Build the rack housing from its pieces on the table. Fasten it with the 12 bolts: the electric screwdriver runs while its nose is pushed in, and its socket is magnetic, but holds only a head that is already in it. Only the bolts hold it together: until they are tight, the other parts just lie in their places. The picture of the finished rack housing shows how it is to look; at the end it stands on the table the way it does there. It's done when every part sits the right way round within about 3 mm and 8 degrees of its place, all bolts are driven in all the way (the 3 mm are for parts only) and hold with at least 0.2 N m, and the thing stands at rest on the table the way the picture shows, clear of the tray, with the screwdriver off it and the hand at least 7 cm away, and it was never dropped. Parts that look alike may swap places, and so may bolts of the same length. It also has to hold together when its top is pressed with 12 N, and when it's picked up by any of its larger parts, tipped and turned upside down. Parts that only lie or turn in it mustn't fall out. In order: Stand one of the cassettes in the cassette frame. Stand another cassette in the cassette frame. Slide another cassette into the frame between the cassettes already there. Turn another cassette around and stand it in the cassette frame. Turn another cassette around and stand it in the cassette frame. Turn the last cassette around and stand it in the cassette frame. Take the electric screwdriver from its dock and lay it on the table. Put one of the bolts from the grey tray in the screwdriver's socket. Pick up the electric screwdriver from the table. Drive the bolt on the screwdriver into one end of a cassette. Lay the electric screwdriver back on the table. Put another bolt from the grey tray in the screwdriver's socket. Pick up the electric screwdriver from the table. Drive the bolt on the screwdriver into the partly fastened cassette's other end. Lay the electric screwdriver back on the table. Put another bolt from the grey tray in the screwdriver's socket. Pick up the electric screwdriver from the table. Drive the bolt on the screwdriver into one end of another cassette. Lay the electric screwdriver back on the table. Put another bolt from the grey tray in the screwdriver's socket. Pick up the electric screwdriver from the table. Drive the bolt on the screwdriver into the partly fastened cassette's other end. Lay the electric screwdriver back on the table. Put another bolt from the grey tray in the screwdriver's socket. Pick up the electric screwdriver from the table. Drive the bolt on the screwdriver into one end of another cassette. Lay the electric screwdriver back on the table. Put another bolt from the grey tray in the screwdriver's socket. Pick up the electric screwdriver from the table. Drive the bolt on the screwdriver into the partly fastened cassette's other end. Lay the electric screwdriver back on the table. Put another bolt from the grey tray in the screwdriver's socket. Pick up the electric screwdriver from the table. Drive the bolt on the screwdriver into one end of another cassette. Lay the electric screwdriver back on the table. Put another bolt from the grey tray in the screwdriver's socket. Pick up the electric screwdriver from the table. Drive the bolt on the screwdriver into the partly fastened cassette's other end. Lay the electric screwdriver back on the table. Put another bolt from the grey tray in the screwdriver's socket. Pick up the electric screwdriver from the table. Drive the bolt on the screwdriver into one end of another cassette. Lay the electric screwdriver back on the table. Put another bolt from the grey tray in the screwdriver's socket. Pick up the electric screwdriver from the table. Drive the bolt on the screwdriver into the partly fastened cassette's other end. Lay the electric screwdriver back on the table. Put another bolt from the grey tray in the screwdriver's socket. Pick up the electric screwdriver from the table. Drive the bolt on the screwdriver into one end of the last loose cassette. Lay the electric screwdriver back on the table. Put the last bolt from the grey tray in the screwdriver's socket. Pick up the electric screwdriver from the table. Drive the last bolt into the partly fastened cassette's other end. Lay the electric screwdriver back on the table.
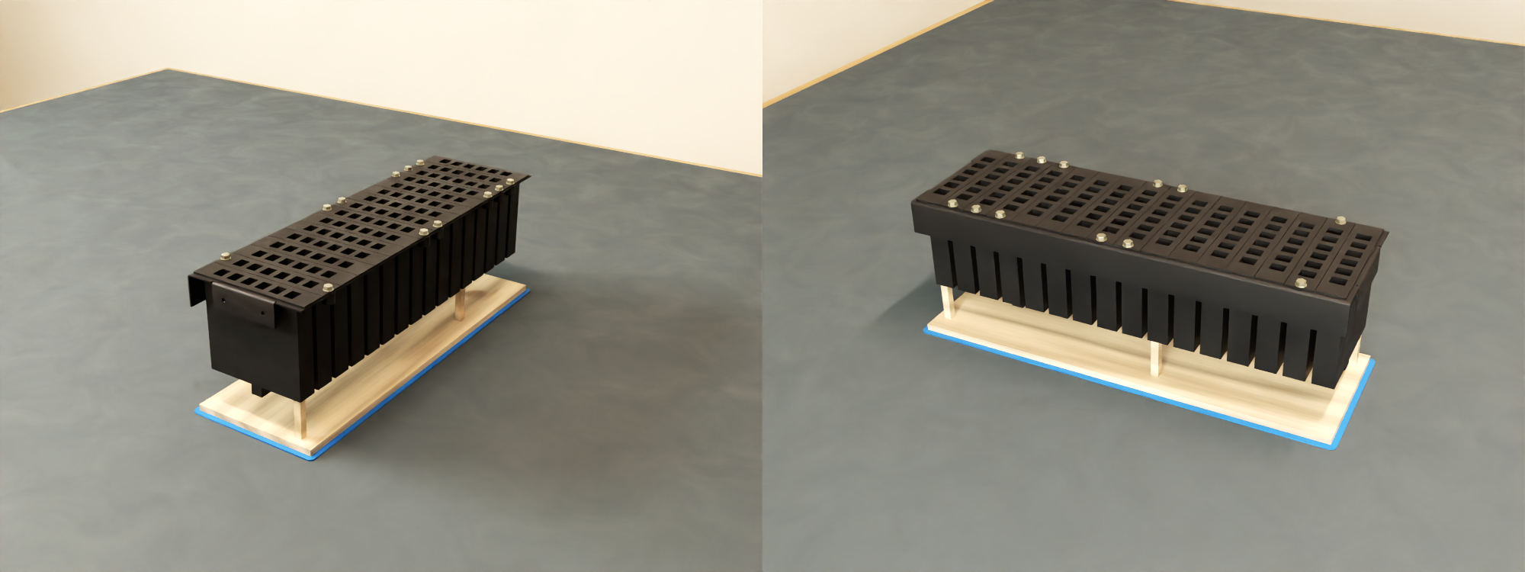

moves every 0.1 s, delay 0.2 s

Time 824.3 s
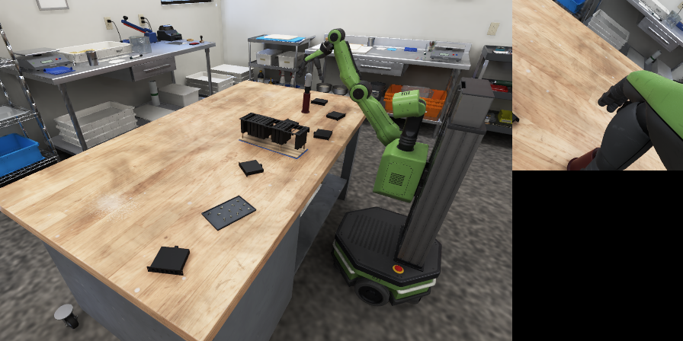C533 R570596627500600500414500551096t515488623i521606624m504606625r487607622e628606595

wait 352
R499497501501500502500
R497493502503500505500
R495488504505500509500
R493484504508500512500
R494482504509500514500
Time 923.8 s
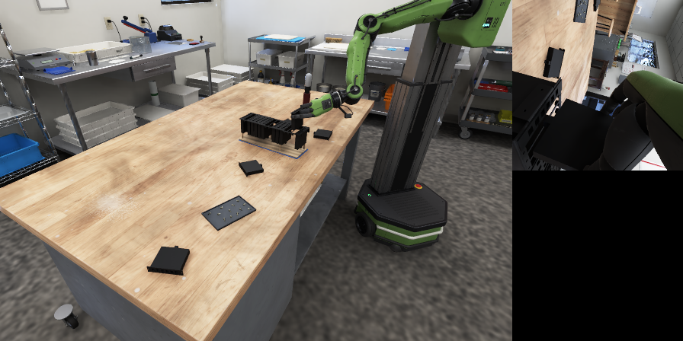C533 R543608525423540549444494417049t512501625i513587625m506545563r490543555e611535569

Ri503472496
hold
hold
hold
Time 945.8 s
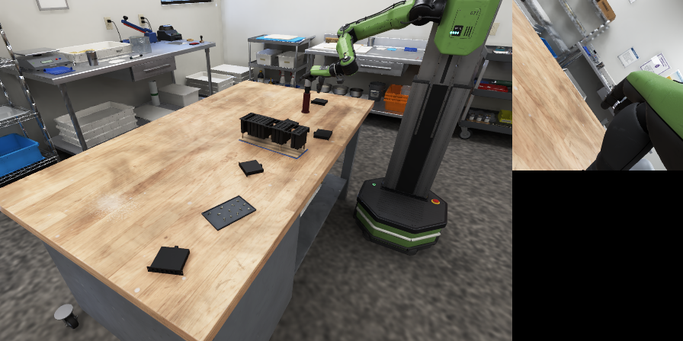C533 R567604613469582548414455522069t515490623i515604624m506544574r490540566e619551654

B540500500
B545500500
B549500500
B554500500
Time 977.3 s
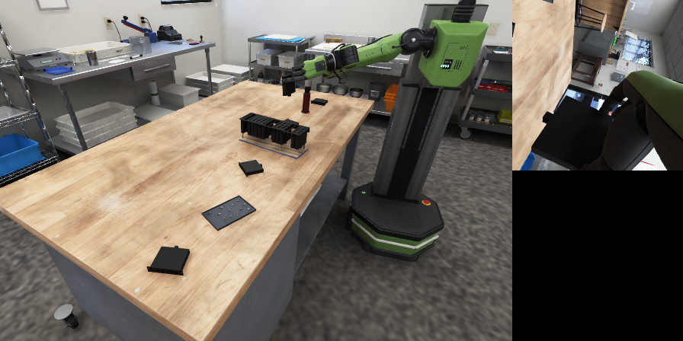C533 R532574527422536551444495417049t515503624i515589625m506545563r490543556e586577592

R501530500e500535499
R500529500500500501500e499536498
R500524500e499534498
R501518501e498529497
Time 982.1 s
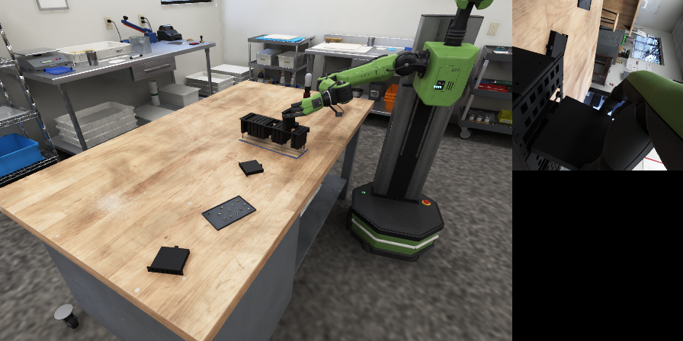C533 R535609531425540552442497419049t515503624i515589625m506545563r490543556e587599598

R502500502496500502500
R502500502496500502500
hold
hold
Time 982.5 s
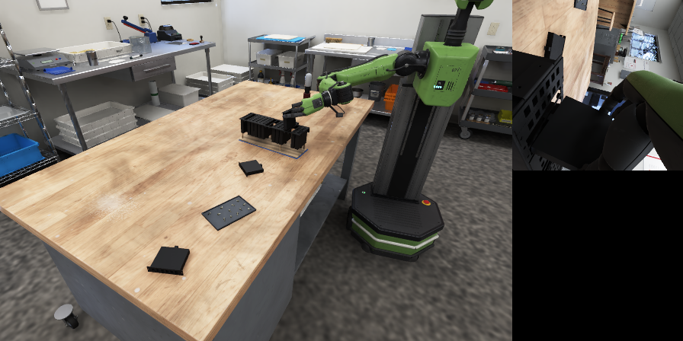C533 R535609531424541550442492419049t515503624i515589625m506545563r490543556e587597599

R499500501501500500500
R499500502501500501500
R499500502i502470497
R500500502
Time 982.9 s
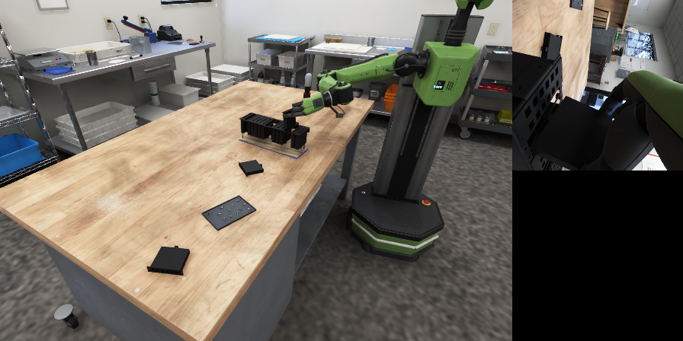C533 R535609531424541550442491419049t514503624i515589625m506545563r490543556e586595600

R500501501
R502502500
R504501498499499499500
R505500497
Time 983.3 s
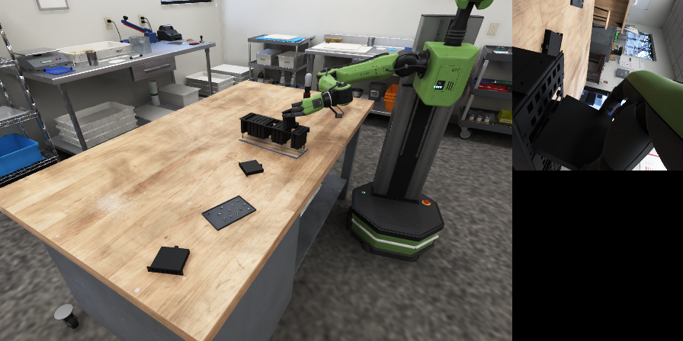C533 R535610532423540550442490419049t514503624i515589625m506545563r490543556e586594601

R505499497499500498500
R504499498
R503499498
R503500499499500499500
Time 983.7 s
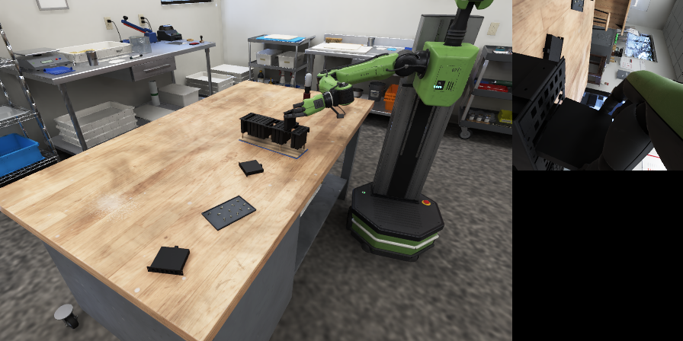C533 R537610531424542549442490419049t515503624i515589625m506545563r490543556e586596600

R502501499
hold
R501501500500499500500
R502502500501499500500
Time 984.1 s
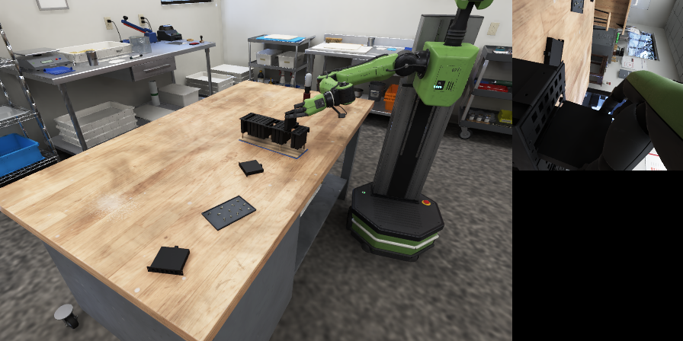C533 R538610530424544549442490419049t514503624i514589625m506545563r490543556e587597600

R501501500501500499500
R500502499500501498500
R500502499501500498500
R500502498503499498500
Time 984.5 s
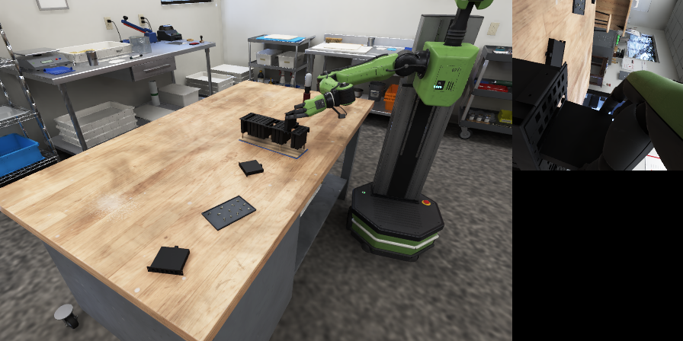C533 R538611530424543549442491419049t514503624i514590625m506545563r490543556e587597600

R499503498504499498500
R499504498503500497500
R499504498503501497500
R499505497502500497500
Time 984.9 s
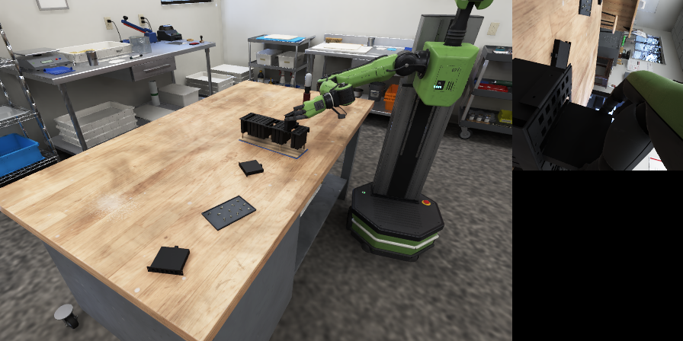C533 R537612530425544550442495418049t514503624i514589625m506545563r490543556e588601598

R499504498502500498500
hold
hold
hold
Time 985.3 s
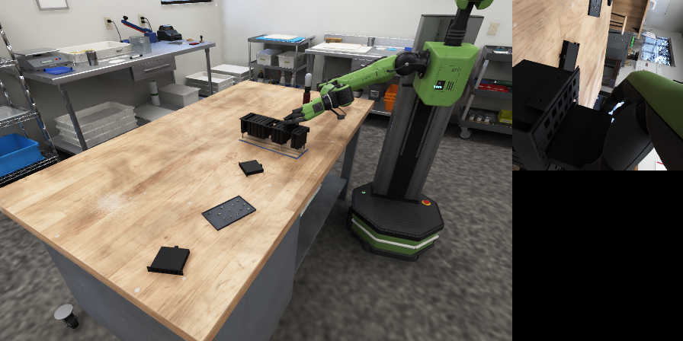C533 R537615529427545552442501419049t514503624i514589625m506545563r490543556e589605595

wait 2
R501501499
R501503499
R501506500e500507500
R500509500
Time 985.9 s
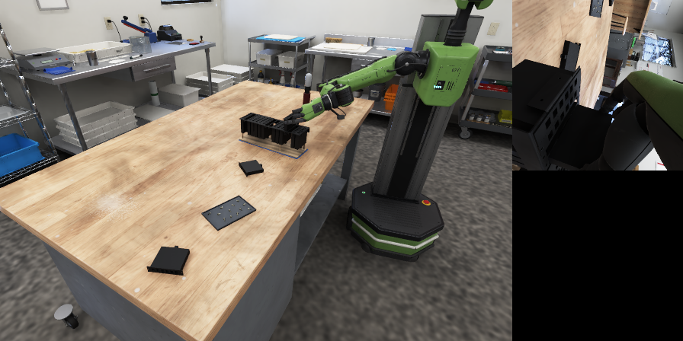C533 R537615529427545552442501418049t514503624i514589625m506545563r490543556e589605595

R500510499e500512499
R501509499
R501508499e500511499
R501506499
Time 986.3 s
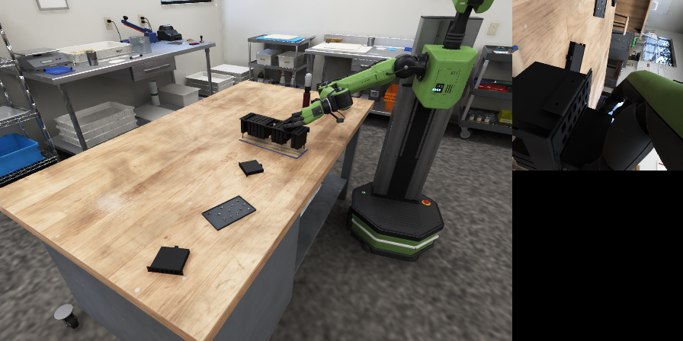C533 R537619529427545552442501418049t514503624i514589625m506545563r490543556e589608595

R501505499
Rt503531497
hold
hold
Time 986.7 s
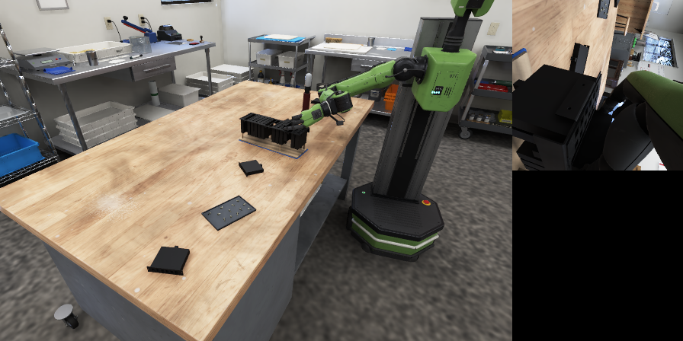C533 R537621529427545552442501418049t514503624i514589625m506545563r490543556e589611595

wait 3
Rt503530498i503471497
Rt501514500i501486500
R500501499t500499500i499500500
Rt500498500i500502500e500503499
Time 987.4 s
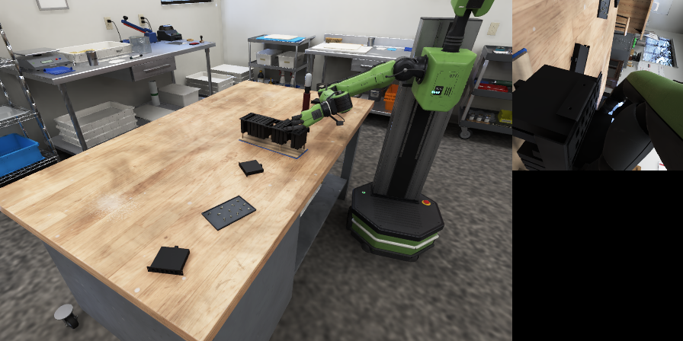C533 R537622529427545552442501418049t514503624i515589625m506545563r490543556e589611595

R501500500t500498500i500503500e500499500
R502499500499500499500t500498500i500504500
R503500499t500496500i500505500m500499503r500499503
R502501498499500499500i500504500m500499506r500498506
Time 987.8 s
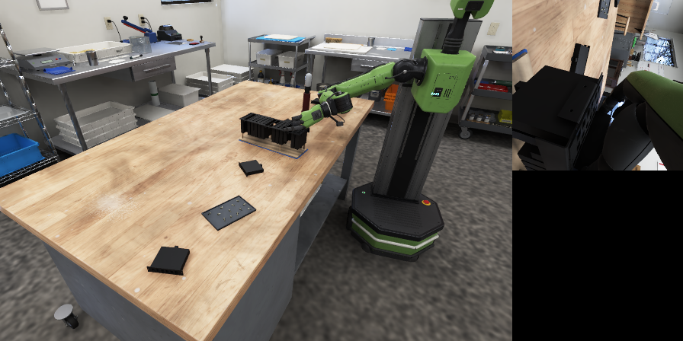C533 R537622529428545552442501419054t515500624i515592625m506545563r490543556e589613595

R502500497i500503500m500500507r500498507
R503499498499500499500t500499500m500500506r500499505
R504499498m500500505r500499504
R504499498500500499500m500499504
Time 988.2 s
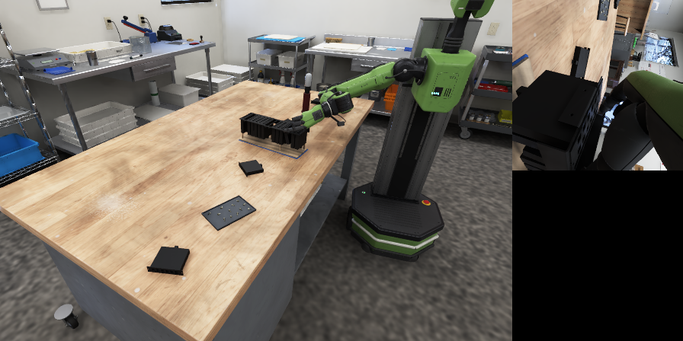C533 R538622528428547551442500418061t515496624i515598625m506544569r490541563e590613594

R504499498500500499500t499499500i501500500
R503498497499500499500t499497500i500503500m500500501
R503496497t500499500i500502500
R503493498t500495499i500506499
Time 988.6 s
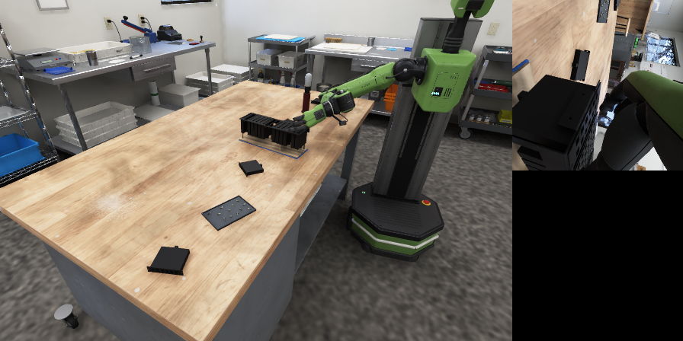C533 R539622527429548551442501419061t515494624i515598625m506543574r490540566e590615593

R503491499
R502489500501500501500
R501487500
R500489500
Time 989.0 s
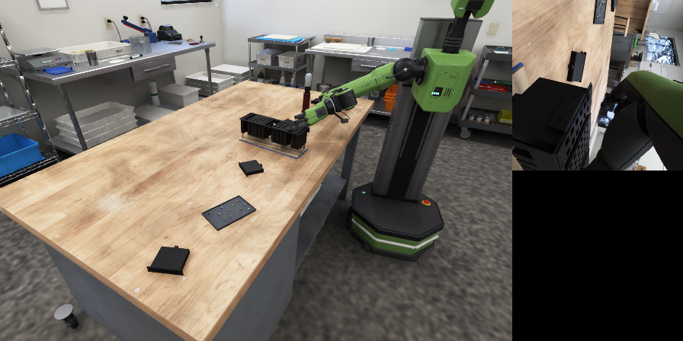C533 R541619526429549551442500419070t515489623i515604624m506543574r490540566e590615591

R500495500
hold
hold
hold
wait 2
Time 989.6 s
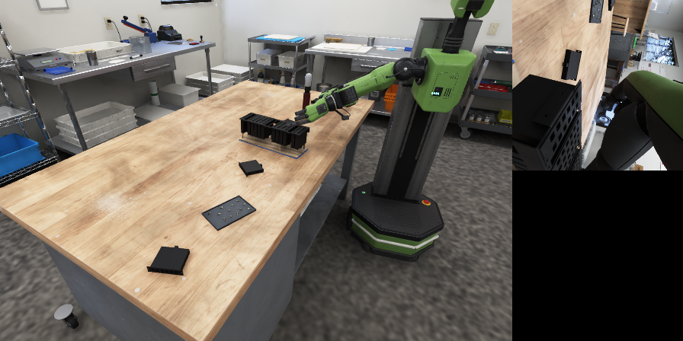C533 R541615526429548551442501419071t515489623i515605624m506543574r490540566e590615590

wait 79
R501499500
R501495500e500494501
R500488500e500487501
R500480500e500479501
R500475500e500474500
R500471500e500470501
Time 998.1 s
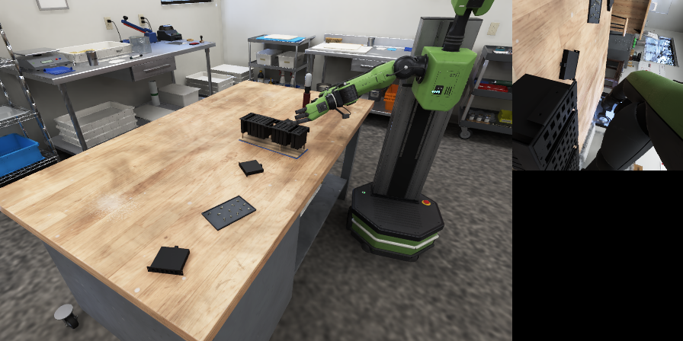C533 R541613526429548551442501419071t515489623i515605624m506543574r490540566e590612590

R500470500e500468501
R500471500e501468502
R501477500e501470503
R501484501e501475503
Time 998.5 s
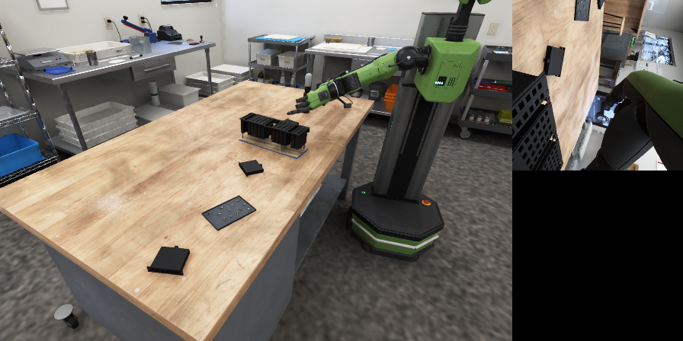C533 R540601526428547551442500419071t515489623i515605624m506543574r490540566e589601589

R500492501e501484503
hold
R500500499
hold
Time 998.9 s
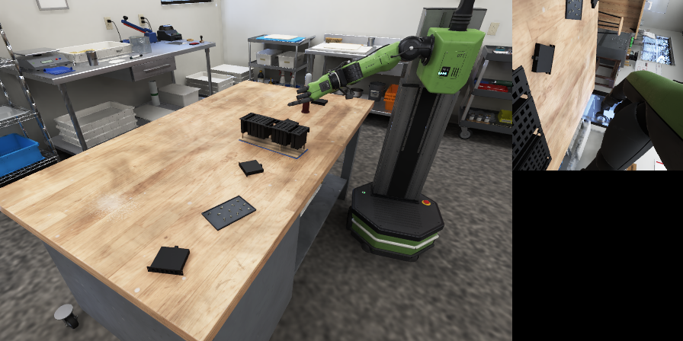C533 R541593526429548551442501419071t515489623i515605624m506543574r490540566e590592590

hold
hold
R500497500
R500492500e500493500
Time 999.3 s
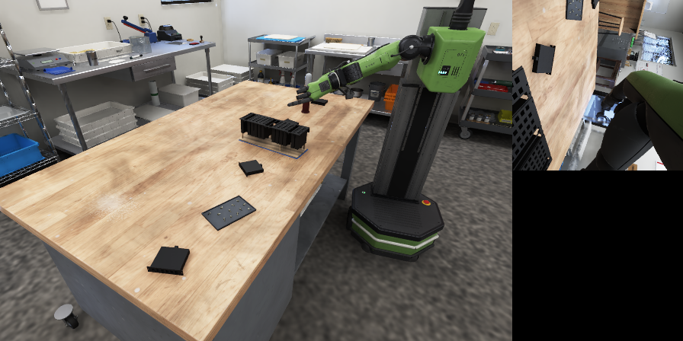C533 R541594526429548551442501419071t515489623i515605624m506543574r490540566e590592590

R500484500e500484501
R501477500e500476501
R501473501e500472501
R500471500e500469501
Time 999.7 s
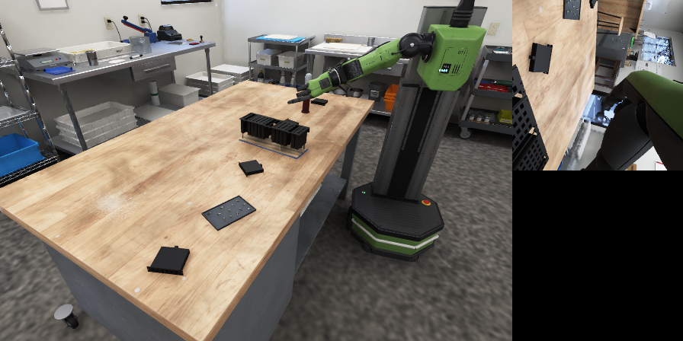C533 R540590526429548551442501419071t515489623i515605624m506543574r490540566e590589590

R500471500e500468501
R500473500e501469502
R500479500e501473503
R500487500e501480503
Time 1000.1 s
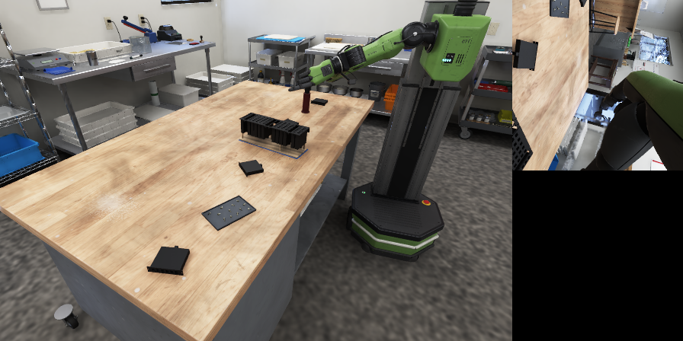C533 R541578526428547551442500419071t515489623i515605624m506543574r490540566e589578589

hold
hold
R500500500
hold
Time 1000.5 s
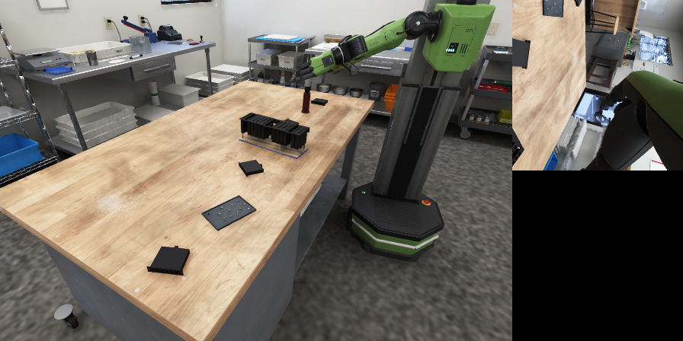C533 R541571526429548551442501419071t515489623i515605624m506543574r490540566e590570590

hold
hold
R500496500
R500489500e500489500
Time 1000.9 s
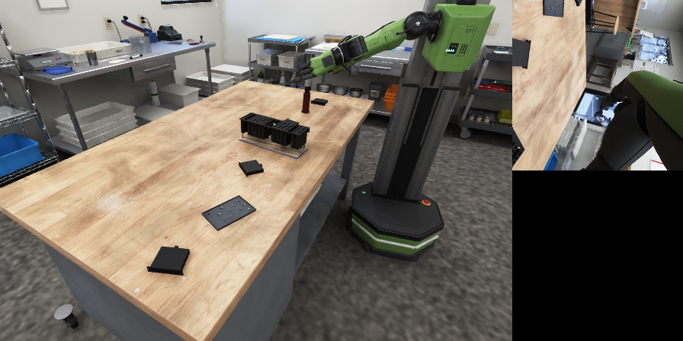C533 R541572526429548551442501419071t515489623i515605624m506543574r490540566e590571590

R501481500e500480501
R501475500e500473502
R501472501e500471501
R500470500e500468501
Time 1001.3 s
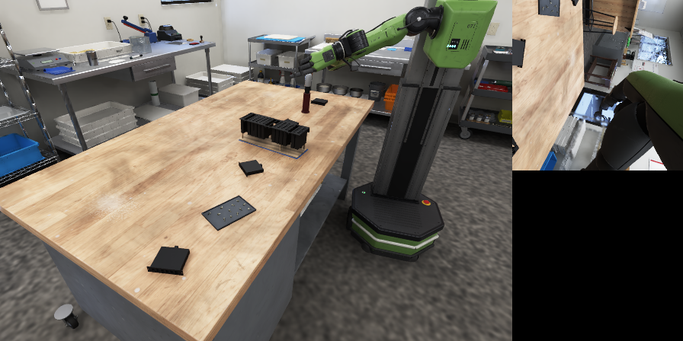C533 R541566526429548551442501419071t515489623i515605624m506543574r490540566e590566590

R500472500e501468501
R500476500e501470502
R500481500e501474503
R500489500e501482503
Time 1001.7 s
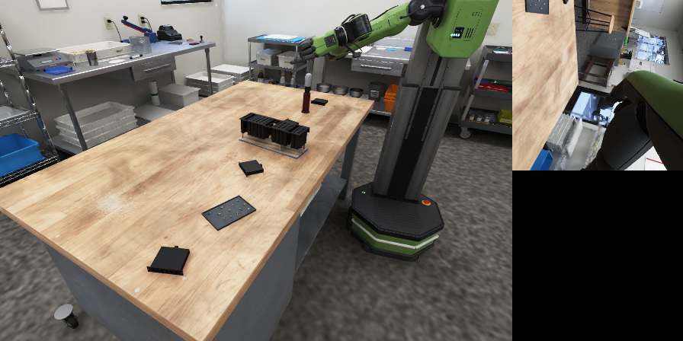C533 R541554526428547551442500419071t515489623i515605624m506543574r490540566e589556589

hold
hold
hold
hold
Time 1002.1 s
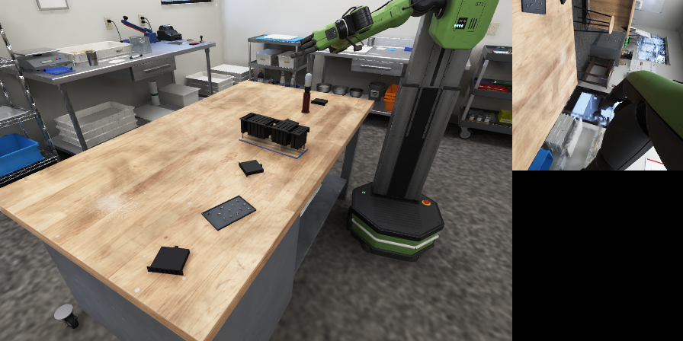C533 R541550526429548551442501419071t515489623i515605624m506543574r490540566e590548590

hold
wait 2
R500500500t501503501i500497501
R496495498498499502500t500501500i500499500
R489486495496498504500
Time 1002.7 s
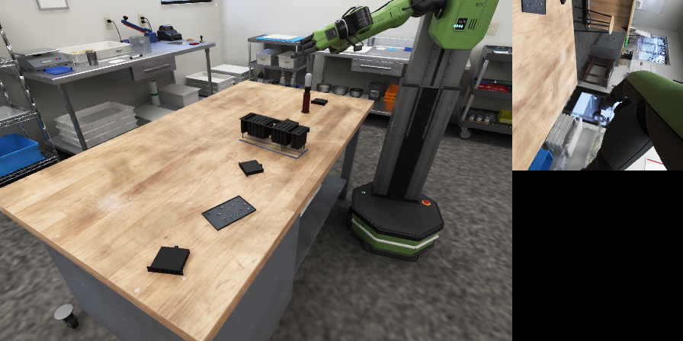C533 R541550526429548551442501419071t515489623i515605624m506543574r490540566e590549590

R480478491493497507500t500499500i500501500
R471473487489495509500
R468477486488494509500
R470485488490493508500
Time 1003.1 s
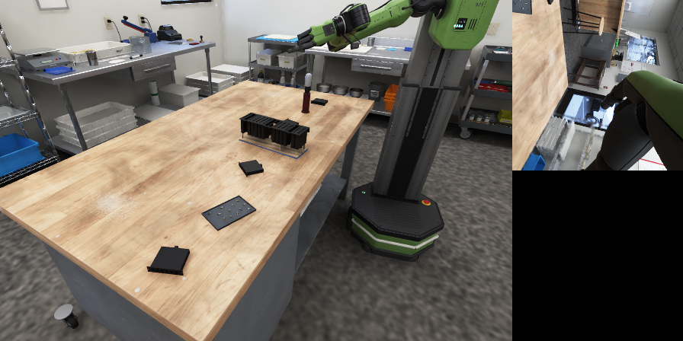C533 R536544524425546547444492417069t515490623i515604624m506543574r490540566e588545591

R473492489491492506500
R476496490492492504500
R480505490492492502500
R484514490492492500500
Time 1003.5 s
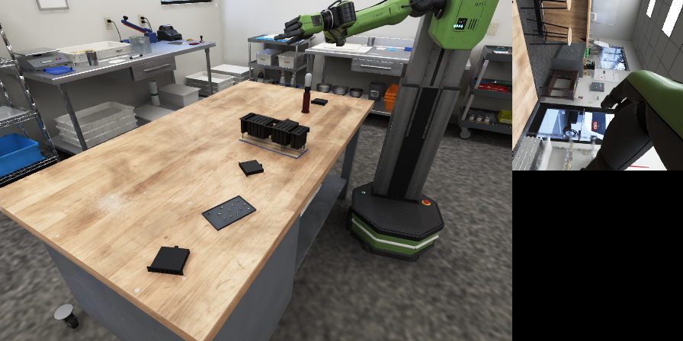C533 R522537518416543532454474415069t515490624i515604624m506543574r490540566e586538594

R487520490493492498500
R489522491493492497500
R490524493493492496500
R489526494494492496500
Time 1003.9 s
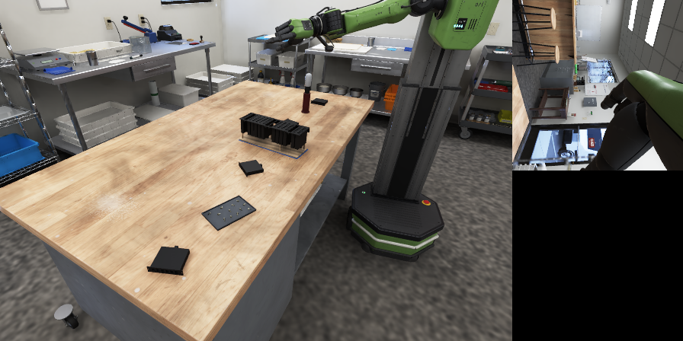C533 R514542513413546517464464414069t515490624i515604624m506543574r490540566e586536597

R489528497494492495500
R490530500494492494500
R492530503495492493500
R494532505495492493500
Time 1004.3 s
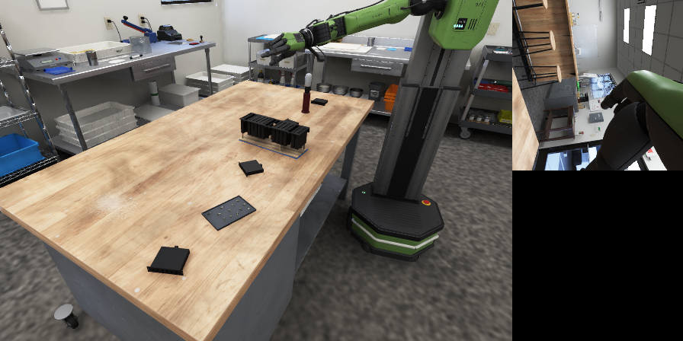C533 R510553510415553502472458414069t515490624i515604624m506543574r490540566e586537599

R496531507495493492500
R497531510495493491500
R497530513496493491500
R498529516497494491500
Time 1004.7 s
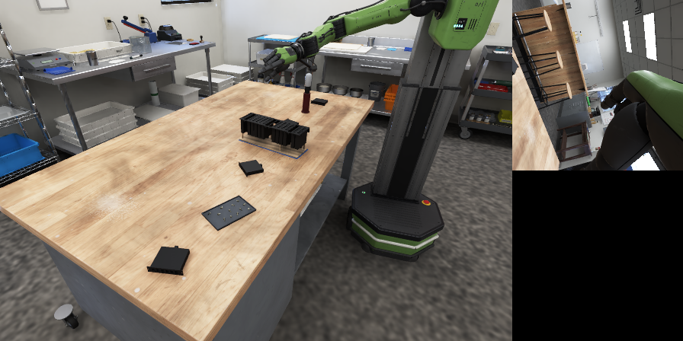C533 R507567512422561488477454414069t515490624i515604624m506543574r490540566e587538601

R501529518497494490500
R503529519497494489500
R505529522498495488500
R506529524498495488500
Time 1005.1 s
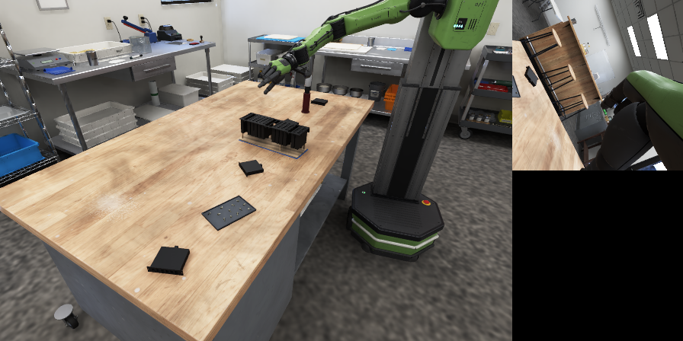C533 R507580518433570477479452415069t515490624i515604624m506543574r490540566e588538604

R507528527498495487500
R509527529499495487500
R510526532499496487500
R510525535499496486500
